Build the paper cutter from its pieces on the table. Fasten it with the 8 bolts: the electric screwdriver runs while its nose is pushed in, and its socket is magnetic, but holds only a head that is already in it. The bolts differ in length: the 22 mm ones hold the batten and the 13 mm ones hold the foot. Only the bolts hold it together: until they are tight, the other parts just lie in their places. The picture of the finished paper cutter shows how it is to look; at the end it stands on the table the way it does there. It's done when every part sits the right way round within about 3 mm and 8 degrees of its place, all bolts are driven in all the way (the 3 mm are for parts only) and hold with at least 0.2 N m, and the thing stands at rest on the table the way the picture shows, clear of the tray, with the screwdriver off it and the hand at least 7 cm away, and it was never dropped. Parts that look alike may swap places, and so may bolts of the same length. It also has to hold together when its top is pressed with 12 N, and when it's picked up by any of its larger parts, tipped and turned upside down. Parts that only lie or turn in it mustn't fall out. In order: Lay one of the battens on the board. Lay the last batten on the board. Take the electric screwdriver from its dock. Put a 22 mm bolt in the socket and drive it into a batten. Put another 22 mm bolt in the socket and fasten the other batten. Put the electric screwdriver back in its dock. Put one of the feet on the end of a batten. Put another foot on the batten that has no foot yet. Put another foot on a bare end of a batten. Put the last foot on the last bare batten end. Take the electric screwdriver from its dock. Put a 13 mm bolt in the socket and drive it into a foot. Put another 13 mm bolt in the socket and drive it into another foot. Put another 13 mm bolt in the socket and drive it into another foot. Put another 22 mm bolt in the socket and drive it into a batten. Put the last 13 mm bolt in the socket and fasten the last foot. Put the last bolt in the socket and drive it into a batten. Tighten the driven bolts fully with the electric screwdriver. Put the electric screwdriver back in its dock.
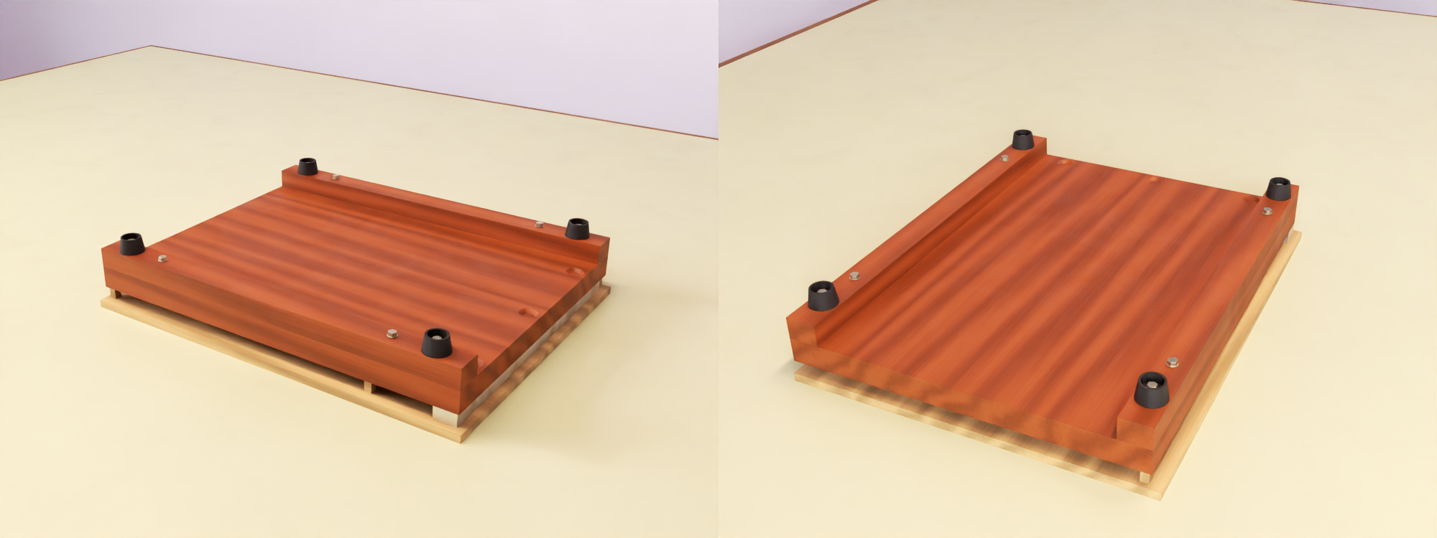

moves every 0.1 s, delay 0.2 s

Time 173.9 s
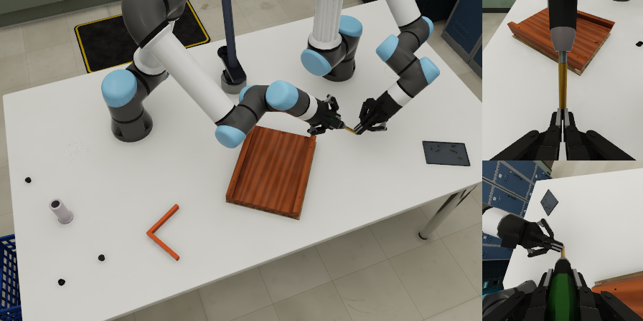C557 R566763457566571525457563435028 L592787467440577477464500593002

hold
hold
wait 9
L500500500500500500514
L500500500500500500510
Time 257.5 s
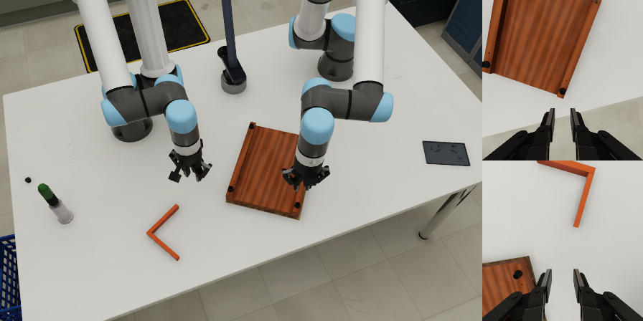C557 R452777416501600500410501543033 L536765399500600500600500508023

R447504505
R448505506
R448504505
R447504504
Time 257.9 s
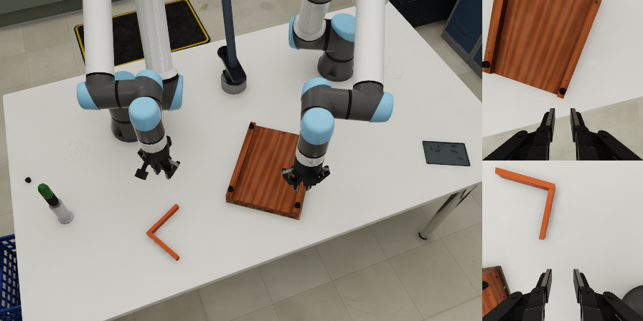C557 R429777418501600500410501543033 L536765399500600500600500508023

R447503504
R446502504
R445502503
R446501503
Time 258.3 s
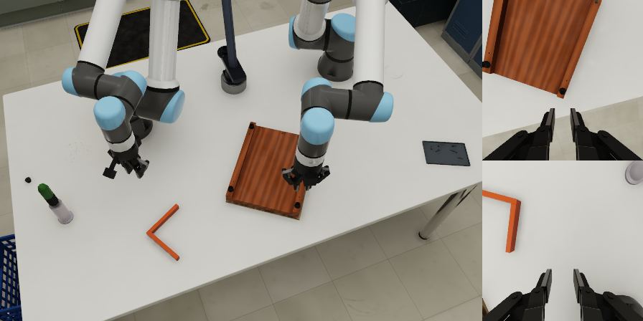C557 R407779420501600500409501543033 L536765399500600500600500508023

R446501504
R446501506
R445502507
R445502507
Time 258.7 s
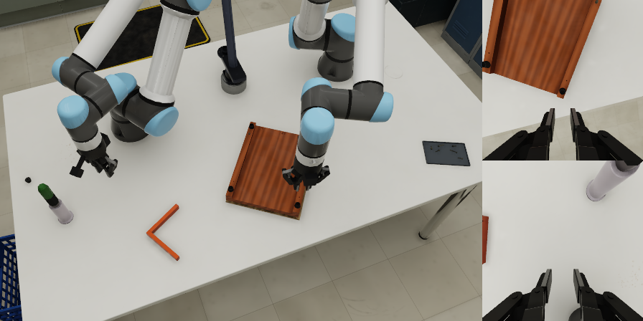C557 R383779421501600500410501543033 L536765399500600500600500508023

R446503507
R446504506
R446504505
R446503503
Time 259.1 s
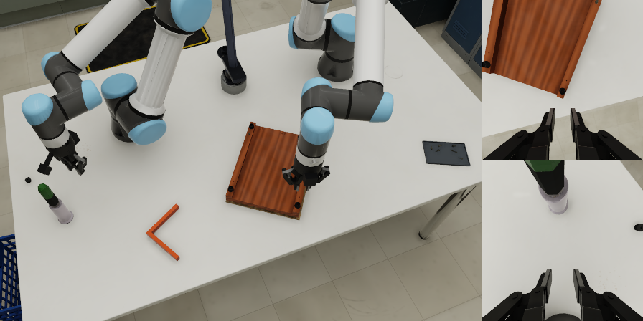C557 R359780424501600500410501543033 L536765399500600500600500508023

R446504503
R448507504
R449510506
R450513507
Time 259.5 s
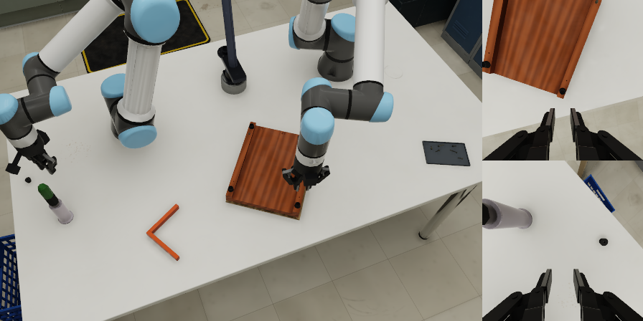C557 R336782425501600500410501543033 L536765399500600500600500508023

R459517506
R470521503
R483519501
R493515501 L500500500
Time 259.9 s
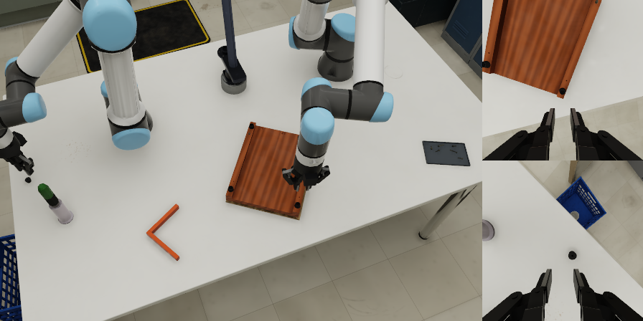C557 R317788427501600500410501543033 L536765400500600500600500508023

R498508500
hold
hold
hold
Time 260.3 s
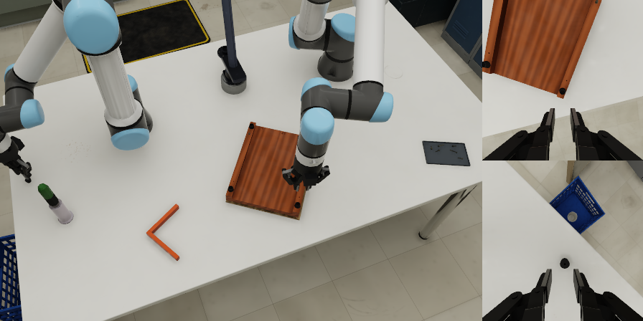C557 R314793427501600500410501543033 L536765399500600500600500508023

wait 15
R500501500
R499508501
R498516502
R498517502
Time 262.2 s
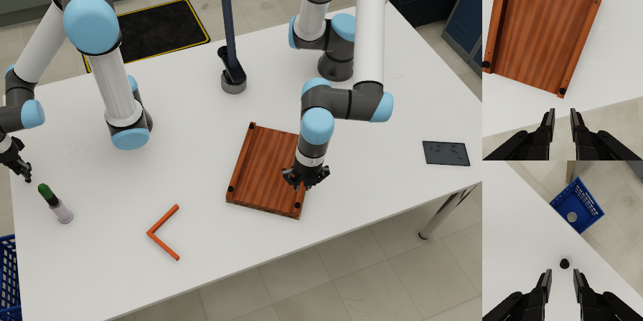C557 R314794427500600500410500543033 L536765399500600500600500508023

R499514501
R500509500
R500506500
R500504500
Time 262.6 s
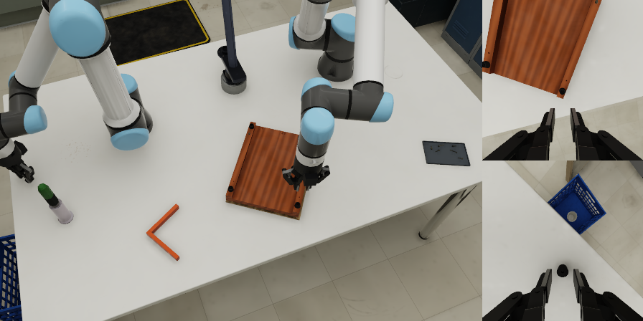C557 R313801428501600500410501543033 L536765400500600500600500508023

R500503500500500500467
R500502500
hold
hold
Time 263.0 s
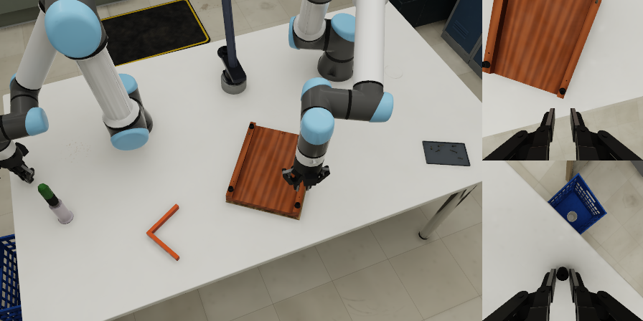C557 R313802428501600500410501543018 L536765399500600500600500508023

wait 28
R500497500 L500497500
R500491501 L500493500
R503481500500500499500 L499484502499500501500
R507471499501500498500 L498476504498500503507
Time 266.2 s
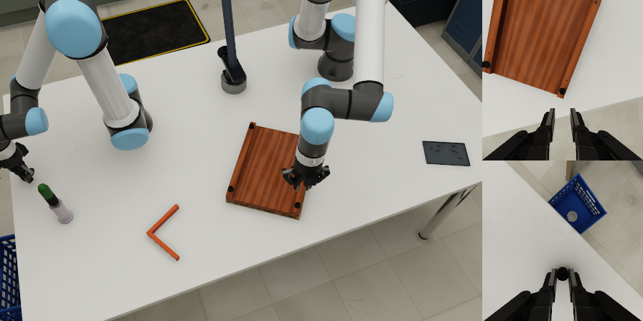C557 R313802428500600500410500543017 L536765400500600500600500508023

R515464499503500496500 L494469510495500508500
R524461500505500493500 L489466518491500514500
R533463499506500491500 L485466523487499519500
R542468497507500489500 L484470527485499522500
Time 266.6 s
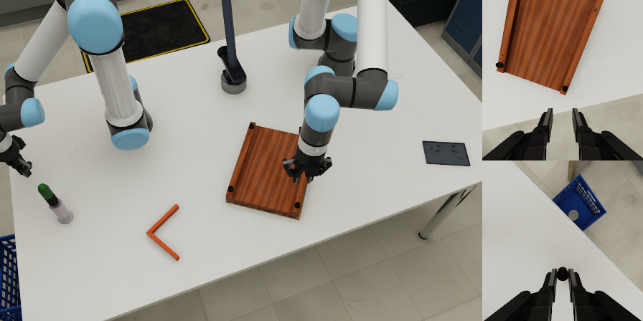C557 R317790428503600501410502543017 L535755402494600497599506508031

R547475498509500487500 L484474529485500523500
R551479499509500486500 L485474531484501524500
R552483500509500485500 L484476530484500525500
R552486500510500484500 L482476530484500525500
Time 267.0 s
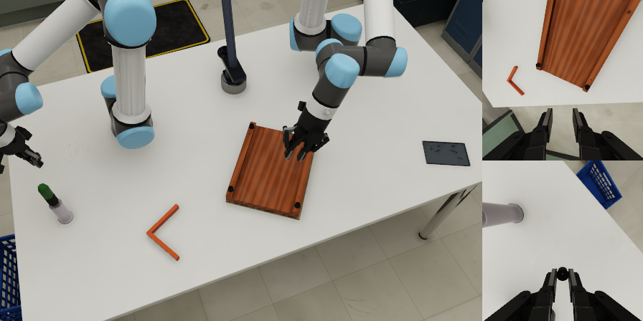C557 R334776428517598512410510543017 L528741413465590475593537504030

R552487500511500484500 L478478531485500523500
R553486500511500483500 L473481532487501520500
R554486499511500482500 L470489524490501515500
R551488498511501482500 L470498511494501510500
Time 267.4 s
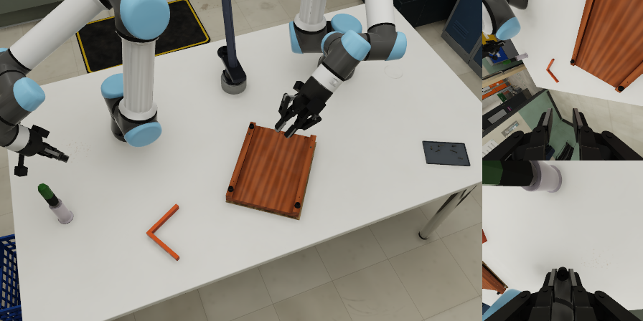C557 R357770428536590526414522546017 L520730426438565456575566492030

R551489498512501482500 L476504502
R551489498512501481500 L485505497
R551488498512501481500 L493504496
R551486498512501481500 L498502498500500501500
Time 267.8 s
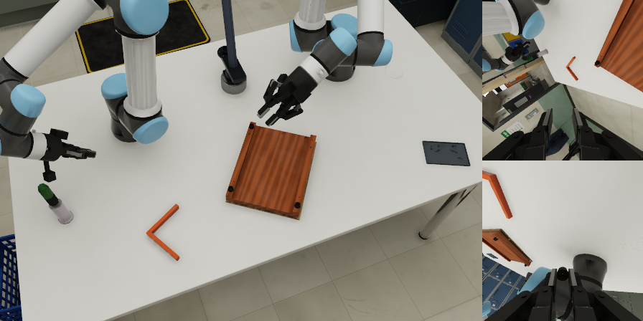C557 R379764428556573540420534550017 L508728433429550450565575484030

R549485499512501481500
R547487500512501481500
R548488500512501481500
R549489499512501482500
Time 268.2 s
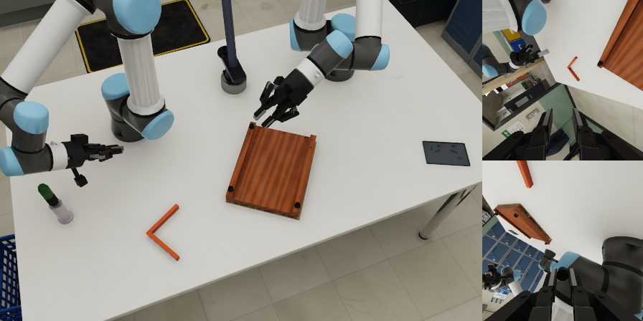C557 R401758427572548551431543557017 L507729432429550450564575484030

R549489498512501482500
R549488497512501482500
R550488497512501483500
R550488497511502484500
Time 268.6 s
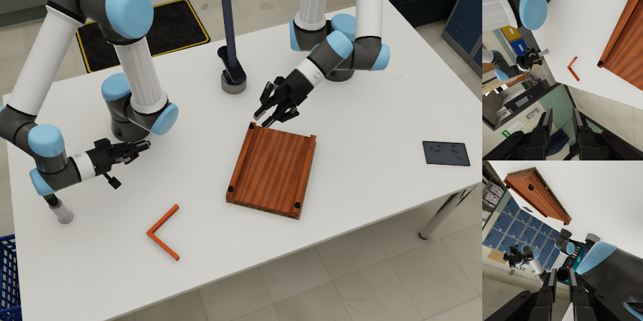C557 R423753427580518557442549566017 L507729432429550450564575484030

R551488497511502484500
R551489497511501485500
R550489497510501486500
R550488497509502486500
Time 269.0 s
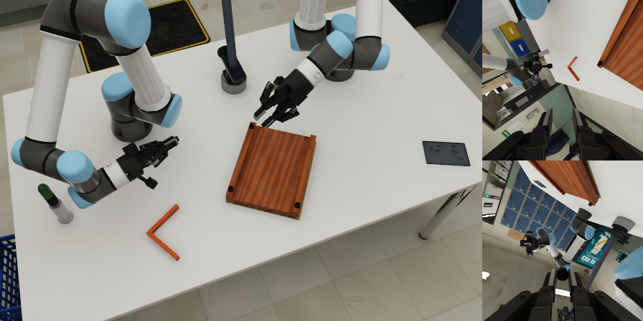C557 R445747426581489558454549574017 L507729432429550450564575484030

R550488497509502487500
R552489498509501488500
R550490498508501490500
R550490497507501491500
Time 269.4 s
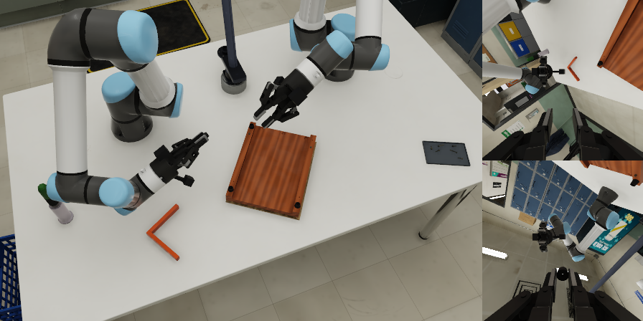C557 R467742426577466555464547580017 L507729432429550450564575484030

R545491497505502494500
R539492498504502496500 L500500500
R528495499
R517499499 L500500500
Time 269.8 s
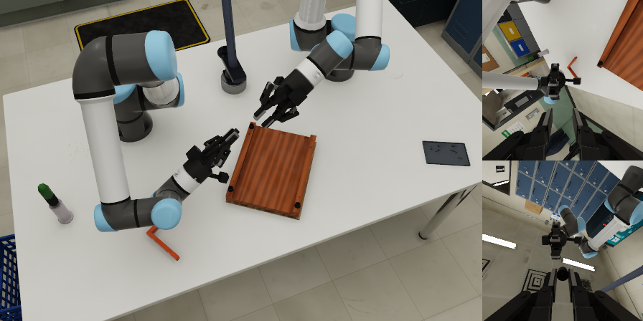C557 R488737425571452551469544584017 L507729432429550450564575484030

R508500499
hold
hold
hold
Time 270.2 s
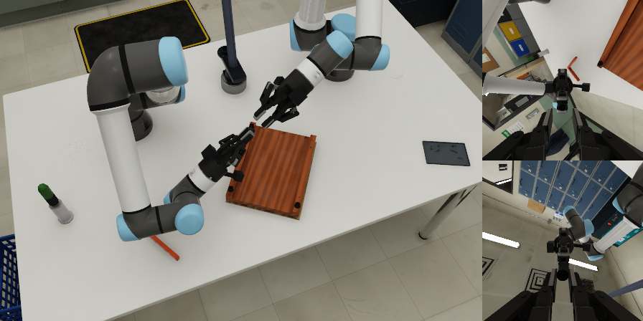C557 R497736425571450549471543585017 L507729432429550450564575484030

hold
hold
R500500500
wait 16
L496502496
L491506491
L490507491
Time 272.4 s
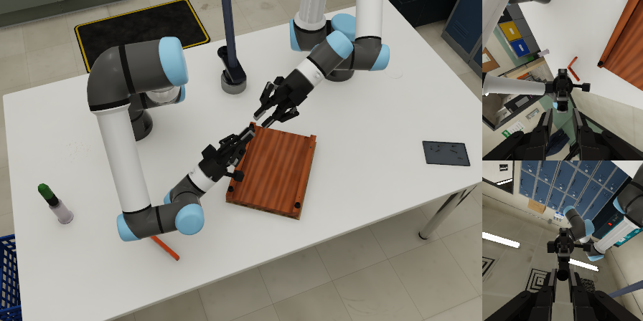C557 R497736425571450549471543586017 L506729432429550450564575484030

L493505494
L495502497
L497502498
L498502499
